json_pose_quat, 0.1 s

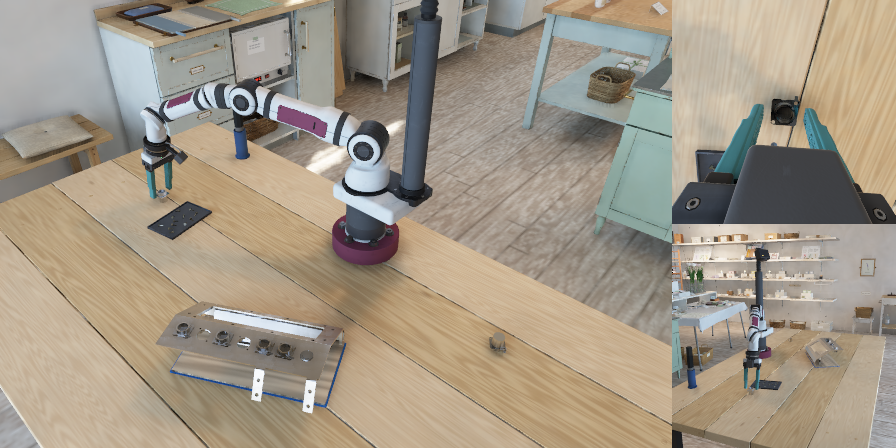R 240 -559 38, 3 -20 -98, -99 -16 0, 46. Camera 838 678 850, -59 -55 -59, -68 73 0
{"arm": {"position": [0.240, -0.559, 0.038], "rotation": [0.065, 0.756, -0.647, 0.075], "gripper": 0.046}}

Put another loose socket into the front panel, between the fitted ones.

{"arm": {"position": [0.241, -0.559, 0.039], "gripper": 0.016}}
